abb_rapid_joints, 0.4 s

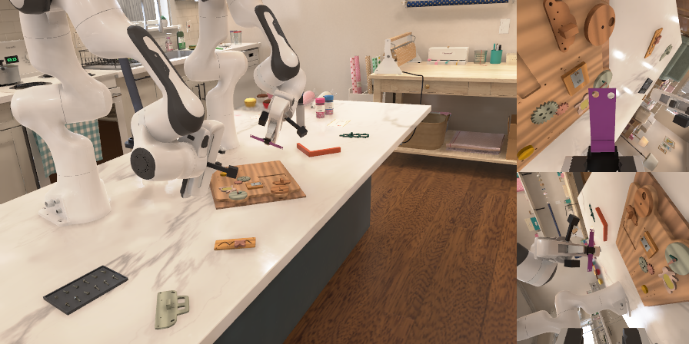R joints -40 12 35 146 76 72 -51, 463 -215 179, 1 96 -26, -23 -25 -94, 28. L joints 41 8 -15 145 93 48 -29, 449 77 150, 1 -80 -61, 44 -54 72, 22. Camera 1167 -1151 567, -50 80 -35, 86 51 -6
T_ROB_R: MoveAbsJ [-39.9,12.5,34.9,146.4,76.0,71.7,-51.4], vmax, fine, tool0;
T_ROB_R: g_MoveTo 27.9;
T_ROB_L: MoveAbsJ [40.5,8.0,-14.9,144.8,93.4,47.6,-28.7], vmax, fine, tool0;
T_ROB_L: g_MoveTo 21.7;

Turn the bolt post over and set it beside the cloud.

T_ROB_R: MoveAbsJ [-43.7,6.0,28.3,149.7,62.7,69.4,-51.4], vmax, fine, tool0;
T_ROB_L: MoveAbsJ [47.3,3.2,-10.6,153.5,74.0,22.9,1.0], vmax, fine, tool0;
T_ROB_L: g_MoveTo 18.7;
